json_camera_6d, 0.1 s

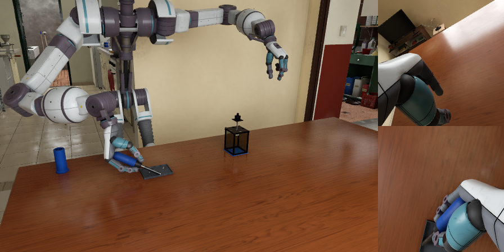R -194 138 1039, 84 53 13, -54 83 9, 17, tips 21 37 153, 33 75 154, 9 74 155. L 435 -252 1417, 0 95 33, -55 -27 79, 19, tips 21 -31 153, 23 -85 155, 8 -54 93. Base. Camera 522, 0 -94 -33
{"right": {"position": [-0.194, 0.138, 1.039], "rotation": [0.058, 0.148, -0.987, -0.545, 0.833, 0.093], "gripper": 0.017, "thumb": [0.021, 0.037, 0.153], "index": [0.033, 0.075, 0.154], "middle": [0.009, 0.074, 0.155]}, "left": {"position": [0.435, -0.252, 1.417], "rotation": [-0.836, 0.182, -0.518, -0.549, -0.271, 0.790], "gripper": 0.019, "thumb": [0.021, -0.031, 0.153], "index": [0.023, -0.085, 0.155], "middle": [0.008, -0.054, 0.093]}, "base": [0.000, 0.000, 0.000]}

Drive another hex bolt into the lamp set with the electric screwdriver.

{"right": {"position": [-0.188, 0.137, 1.040], "rotation": [0.032, 0.192, -0.981, -0.549, 0.824, 0.143], "gripper": 0.002, "thumb": [0.024, 0.058, 0.146], "index": [0.031, 0.060, 0.148], "middle": [0.009, 0.068, 0.152]}, "left": {"position": [0.435, -0.252, 1.417], "rotation": [-0.836, 0.182, -0.518, -0.549, -0.271, 0.791], "gripper": 0.018, "thumb": [0.022, -0.030, 0.153], "index": [0.023, -0.085, 0.155], "middle": [0.008, -0.055, 0.092]}, "base": [0.000, 0.000, 0.000]}
